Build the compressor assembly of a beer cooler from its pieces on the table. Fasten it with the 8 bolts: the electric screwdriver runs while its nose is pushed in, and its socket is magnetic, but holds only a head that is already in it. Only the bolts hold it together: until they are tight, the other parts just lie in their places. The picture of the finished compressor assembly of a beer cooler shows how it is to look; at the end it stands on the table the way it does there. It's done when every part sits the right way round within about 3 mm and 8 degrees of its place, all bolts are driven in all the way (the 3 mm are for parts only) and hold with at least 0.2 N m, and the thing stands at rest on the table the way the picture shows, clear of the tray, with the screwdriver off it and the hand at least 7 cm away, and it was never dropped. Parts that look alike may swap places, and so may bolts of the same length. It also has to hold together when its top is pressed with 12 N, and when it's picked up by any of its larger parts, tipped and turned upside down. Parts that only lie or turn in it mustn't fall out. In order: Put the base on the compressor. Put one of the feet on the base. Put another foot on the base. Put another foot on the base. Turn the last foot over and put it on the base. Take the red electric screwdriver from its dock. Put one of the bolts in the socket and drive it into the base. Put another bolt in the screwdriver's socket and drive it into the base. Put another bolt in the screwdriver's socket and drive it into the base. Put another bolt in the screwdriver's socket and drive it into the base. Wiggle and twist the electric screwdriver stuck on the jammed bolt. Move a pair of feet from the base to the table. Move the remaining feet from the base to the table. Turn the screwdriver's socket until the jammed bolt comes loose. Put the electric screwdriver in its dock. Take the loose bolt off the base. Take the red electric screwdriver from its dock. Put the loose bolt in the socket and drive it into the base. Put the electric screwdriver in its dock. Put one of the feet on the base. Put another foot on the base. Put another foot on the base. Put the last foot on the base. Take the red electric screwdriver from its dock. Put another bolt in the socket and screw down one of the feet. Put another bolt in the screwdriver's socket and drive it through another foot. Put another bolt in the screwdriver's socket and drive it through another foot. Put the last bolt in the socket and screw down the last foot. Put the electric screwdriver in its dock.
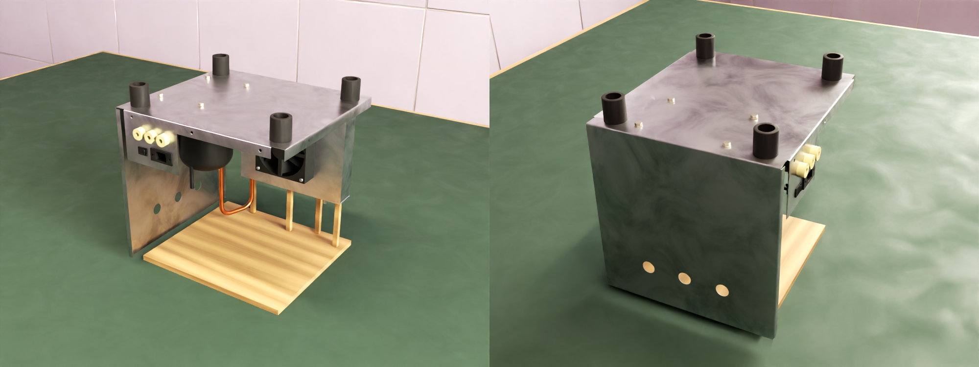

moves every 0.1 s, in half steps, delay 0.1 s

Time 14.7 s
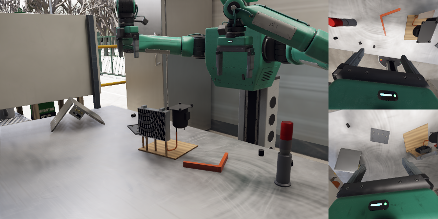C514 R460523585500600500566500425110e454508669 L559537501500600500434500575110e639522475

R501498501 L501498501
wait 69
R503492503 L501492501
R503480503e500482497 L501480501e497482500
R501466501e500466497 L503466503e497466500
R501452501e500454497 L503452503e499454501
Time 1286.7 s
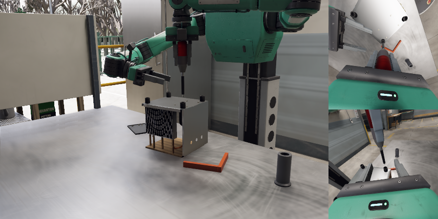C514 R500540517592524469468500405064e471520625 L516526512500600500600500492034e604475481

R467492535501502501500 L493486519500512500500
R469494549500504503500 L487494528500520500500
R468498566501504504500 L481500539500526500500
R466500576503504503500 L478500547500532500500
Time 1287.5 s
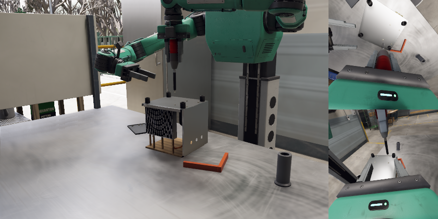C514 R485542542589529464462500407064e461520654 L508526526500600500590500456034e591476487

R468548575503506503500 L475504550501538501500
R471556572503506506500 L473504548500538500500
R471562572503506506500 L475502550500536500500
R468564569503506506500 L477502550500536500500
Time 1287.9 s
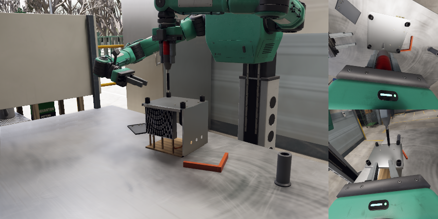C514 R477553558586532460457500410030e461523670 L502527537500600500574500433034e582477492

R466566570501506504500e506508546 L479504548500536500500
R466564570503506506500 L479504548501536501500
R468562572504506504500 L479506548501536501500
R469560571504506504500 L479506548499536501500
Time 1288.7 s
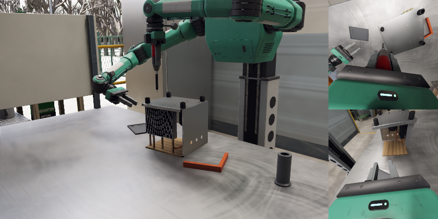C514 R462582589579539452448500415030e465527691 L491530558500600500528500404034e566479505

R489556548503504506500 L476502548500538500500
R500550533503504503500 L476504548500538500500
R515538514501502501500 L476504548501536501500
R526528499e502508493 L473504551501536501500
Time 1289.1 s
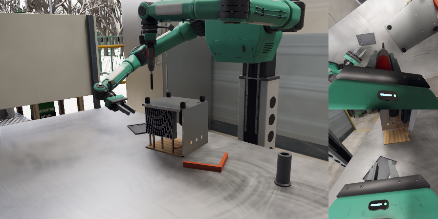C514 R460593598576541450445500416030e467530694 L485532569501600500500500400034e558480513

R529518487 L475504550499536501500
R527512482 L477502550499536501500
R522508486 L477502550501536501500
R515502492 L478502547501536501500
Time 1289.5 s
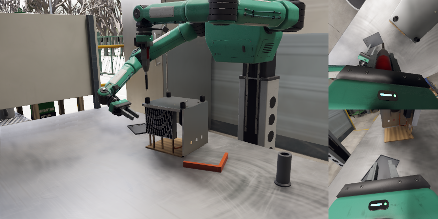C514 R465598596576542450445500416030e468531693 L479533580500600500473500404034e551481523

R509498498 L479506543500534500500
L482516540500530500500
L487530530501524501500
L490546522500518503500
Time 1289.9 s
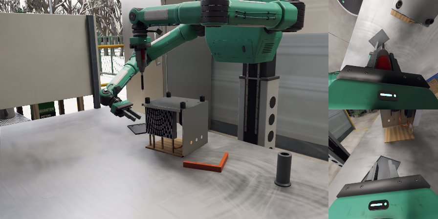C514 R466598595576542450445500416030e468531693 L474537589501600500451500413034e546483531

L495562512499510501500
L500576508500504500500
L501578501
L504580499
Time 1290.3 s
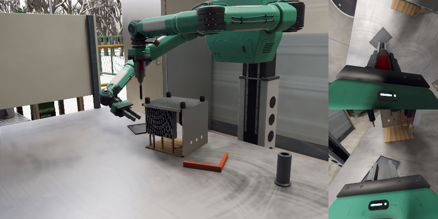C514 R466598595576542450445500416030e468531693 L472552592500600500445500416034e545491534

L506574497
L504564499
L504548499
L503534500
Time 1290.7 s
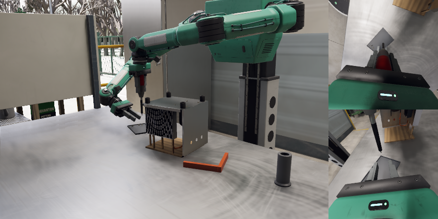C514 R466598595576542450445500416030e468531693 L472568591500600500445500416034e546499535

L503518500
L503508500
hold
hold
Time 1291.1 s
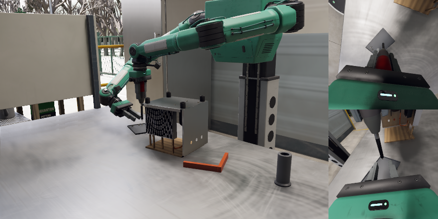C514 R466598595576542450445500416030e468531693 L472572591500600500445500416034e546501536

L503496500
hold
hold
hold
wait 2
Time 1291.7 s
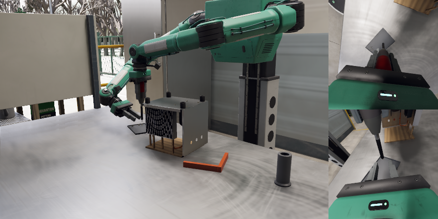C514 R466598595576542450445500416030e468531693 L472572591500600500445500416034e546501536

hold
hold
hold
hold
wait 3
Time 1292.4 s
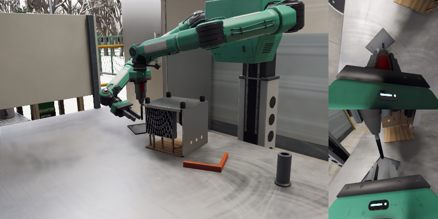C514 R466598595576542450445500416030e468531693 L472572591500600500445500416034e546501536

hold
hold
hold
hold
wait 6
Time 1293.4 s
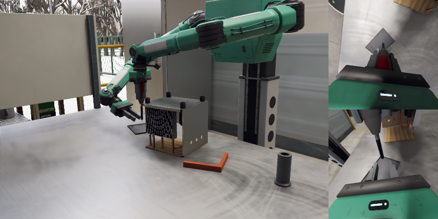C514 R466598595576542450445500416030e468531693 L472572591500600500445500416034e546501536

hold
hold
hold
hold
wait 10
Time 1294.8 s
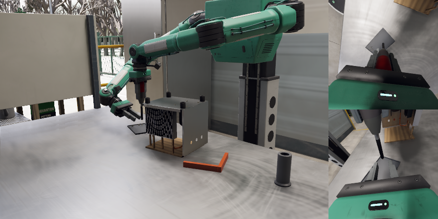C514 R466598595576542450445500416030e468531693 L472572591500600500445500416034e546501536

hold
hold
hold
hold
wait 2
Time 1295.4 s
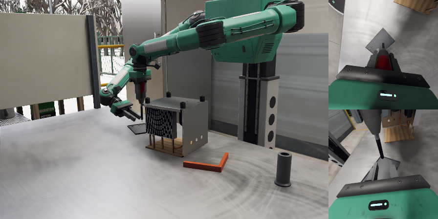C514 R466598595576542450445500416030e468531693 L472572591500600500445500416034e546501536

hold
hold
hold
hold
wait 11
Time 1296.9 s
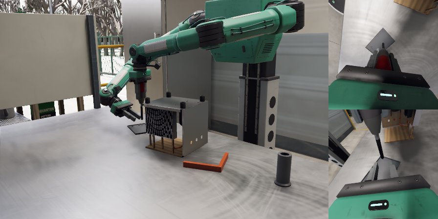C514 R466598595576542450445500416030e468531693 L472572591500600500445500416034e546501536

hold
hold
hold
hold
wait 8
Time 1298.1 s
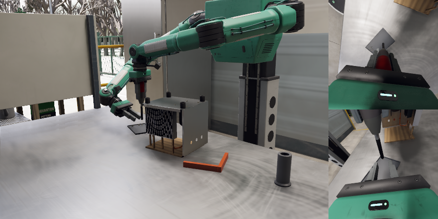C514 R466598595576542450445500416030e468531693 L472572591500600500445500416034e546501536

hold
hold
hold
hold
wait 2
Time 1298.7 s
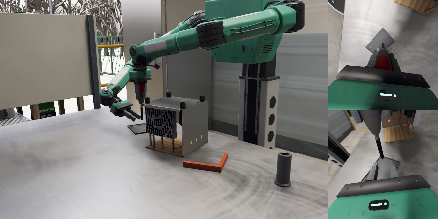C514 R466598595576542450445500416030e468531693 L472572591500600500445500416034e546501536

hold
hold
hold
hold
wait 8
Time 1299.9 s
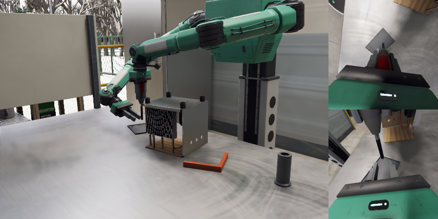C514 R466598595576542450445500416030e468531693 L472572591500600500445500416034e546501536

hold
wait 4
R503498500501502501488
R507502496
R513506494500500500500
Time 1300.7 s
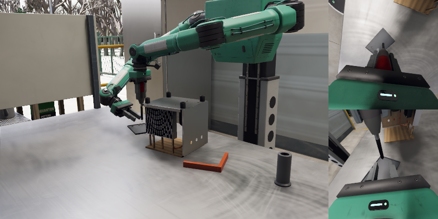C514 R466598595575542450445500417018e468531693 L472572591500600500445500416034e546501536

R520508490
R522510488
R522508488
R518506490
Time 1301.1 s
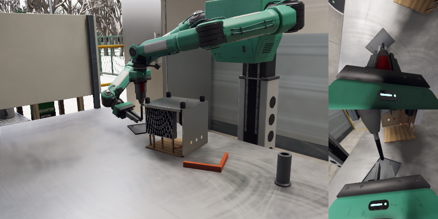C514 R470601593576542450445500417018e468533692 L472572591500600500445500416034e546501536

R513504494
R510502496
hold
hold
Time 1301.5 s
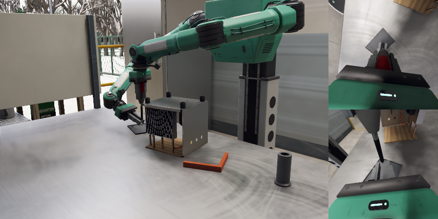C514 R472602591576542450445500417018e469534691 L472572591500600500445500416034e546501536

R503498500
hold
hold
hold
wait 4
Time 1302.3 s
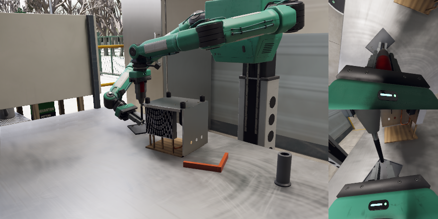C514 R472602591576542450445500417018e469534691 L472572591500600500445500416034e546501536

hold
hold
hold
hold
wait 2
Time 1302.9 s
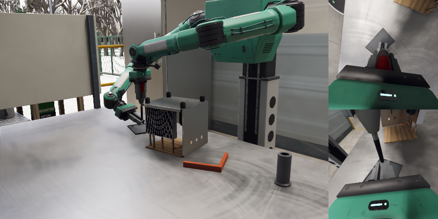C514 R472602591576542450445500417018e469534691 L472572591500600500445500416034e546501536

hold
hold
hold
hold
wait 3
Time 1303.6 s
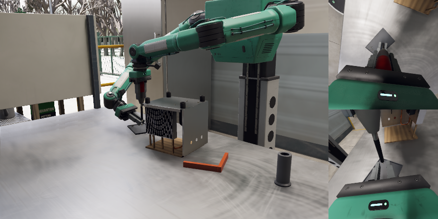C514 R472602591576542450445500417018e469534691 L472572591500600500445500416034e546501536

hold
hold
hold
hold
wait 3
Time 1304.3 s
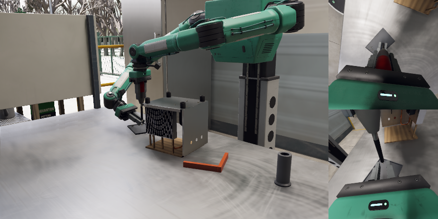C514 R472602591576542450445500417018e469534691 L472572591500600500445500416034e546501536

hold
hold
hold
hold
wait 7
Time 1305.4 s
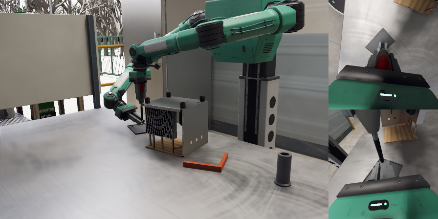C514 R472602591576542450445500417018e469534691 L472572591500600500445500416034e546501536

hold
hold
hold
hold
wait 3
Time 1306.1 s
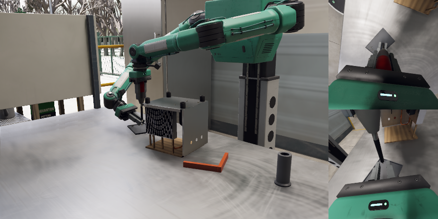C514 R472602591576542450445500417018e469534691 L472572591500600500445500416034e546501536

hold
hold
hold
hold
hold
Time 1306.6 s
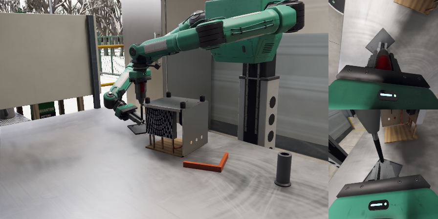C514 R472602591576542450445500417018e469534691 L472572591500600500445500416034e546501536

R503498500500500500482
hold
hold
hold
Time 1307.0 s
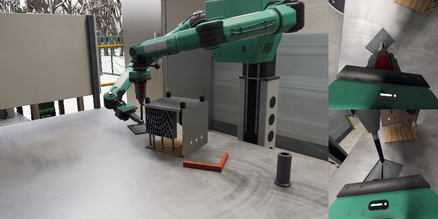C514 R472602592576542450445500417001e469534691 L472572592500600500445500416034e546501536

hold
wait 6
R503498500
R503500500
R501502501
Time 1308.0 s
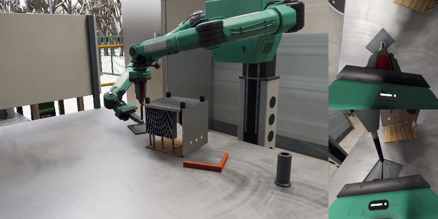C514 R472602591576542450445500417001e469534691 L472572591500600500445500416034e546501536

R503502500
hold
R503500500
hold
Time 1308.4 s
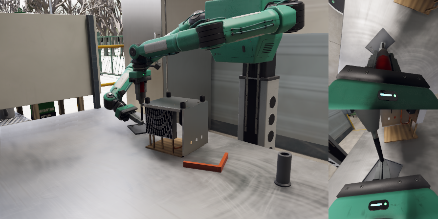C514 R472603591576542450445500417001e469534691 L472573591500600500445500416034e546501536

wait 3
R503500500
R503502500
R503504500
R501504501
hold
R503498500
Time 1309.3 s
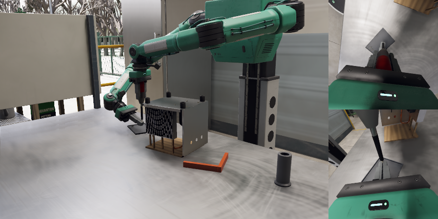C514 R472604592576542450445500417001e469535691 L472572591500600500445500416034e546501536

hold
hold
R503498500
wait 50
L504494499
L504488499
L506482497
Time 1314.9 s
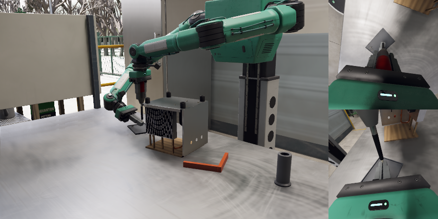C514 R472604592576542450445500417001e469535691 L472572591500600500445500416034e546501535

L507480499
L507482499
hold
hold
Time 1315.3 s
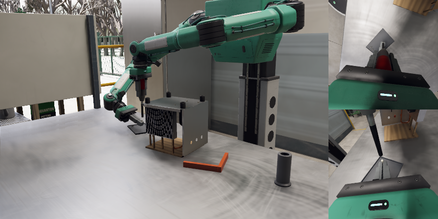C514 R472604592576542450445500417001e469535691 L473569591500600500445500416034e546499534

hold
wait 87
L501500501
L498510504
L497516505
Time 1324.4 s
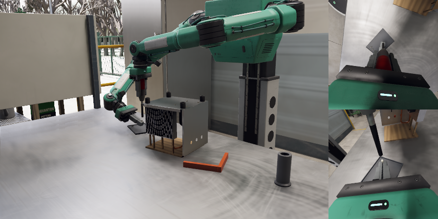C514 R472604592576542450445500417001e469535691 L472570591500600500445500416034e546500535

L500514503
L501508499500492500500
L502504496500476500500
L503500497500466500500
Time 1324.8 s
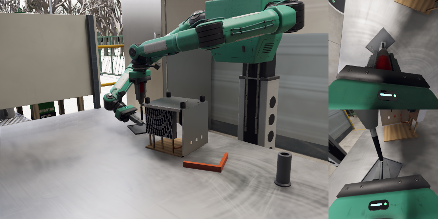C514 R472604592576542450445500417001e469535691 L472573592500600500449500414034e545502536

L506498497499462501500
L507498499499462501500
L508498500500462500500
L505498503500462500500
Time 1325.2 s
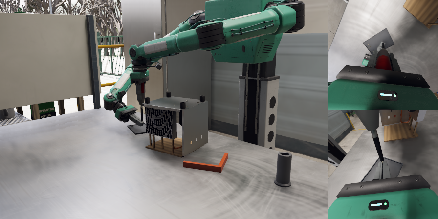C514 R472604591576542450445500416001e469535691 L472573591500600501479500402034e546502536

L501498504499462499500
L500498503499462499500
L500498500500462500500
L502498496501462501500
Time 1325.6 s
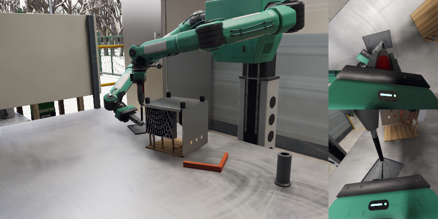C514 R472604592576542450445500417001e469535691 L472573592500600500504500400034e545503537

L503498495501462501500
L506498497499462501500
L506498500499462501500
L504498502499462501500
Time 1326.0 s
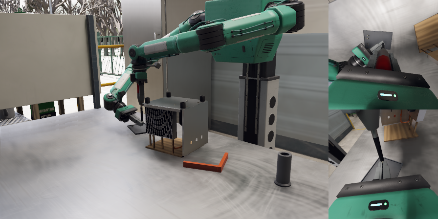C514 R472604591576542450445500417001e469535691 L472573592500600500532500405034e546503536

L501498501500462500500
L501496501500462500500
L501494501500462500500
L503496500500462500500
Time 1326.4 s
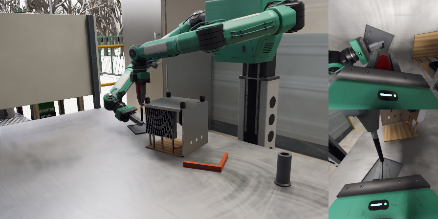C514 R472604592576542450445500416001e469535691 L472574592500600500558500419034e546504537

L503496500500462500500
L503496500500462500500
L504496502500462500500
L504496502500462500500
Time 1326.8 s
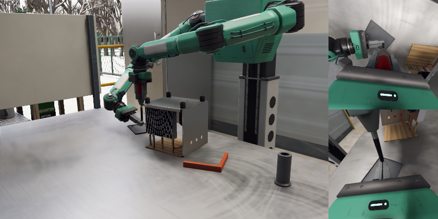C514 R472604592576542450445500417001e469535691 L472574592500600500579500439034e546505537

L504496502500462500500
L503496500500474500500
L503496500500496500500
L503496500501516501500
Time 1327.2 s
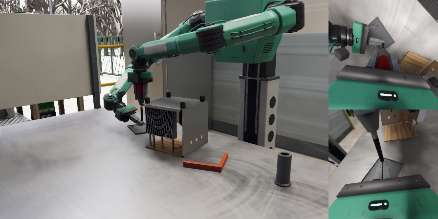C514 R472604592576542450445500416001e469535691 L472574592500600500590499457034e546505537

L503496500501530501500
L503496500500528500500
L503494500500514500500
hold
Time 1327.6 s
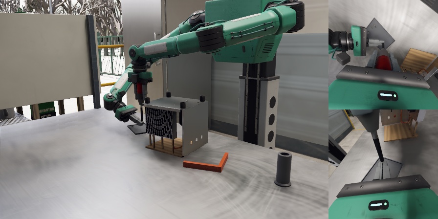C514 R472604592576542450445500417001e469535691 L472574592500600500582499442034e546504537

L504494499
hold
hold
hold
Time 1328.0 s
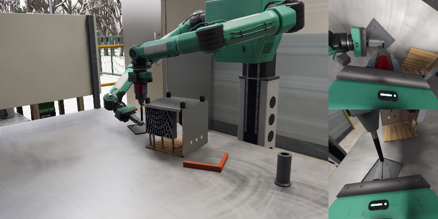C514 R472604591576542450445500417001e469535691 L472574592500600500582500442034e546504537

hold
hold
hold
hold
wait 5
